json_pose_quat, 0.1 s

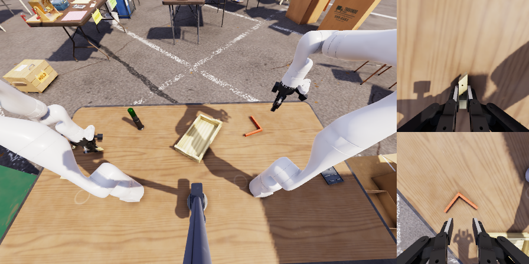R 421 -427 1021, 0 0 -100, -84 54 0, 36. L 310 606 805, -1 1 -100, -97 -24 0, 13. Camera -90 -2 1573, 54 -2 -84, -3 -100 0
{"right": {"position": [0.421, -0.427, 1.021], "rotation": [0.000, 0.481, -0.877, 0.000], "gripper": 0.036}, "left": {"position": [0.310, 0.606, 0.805], "rotation": [0.002, -0.787, 0.617, 0.005], "gripper": 0.013}}

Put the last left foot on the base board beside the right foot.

{"right": {"rotation": [0.000, 0.480, -0.877, 0.000]}, "left": {"position": [0.313, 0.590, 0.829], "rotation": [-0.003, -0.790, 0.614, 0.003], "gripper": 0.000}}
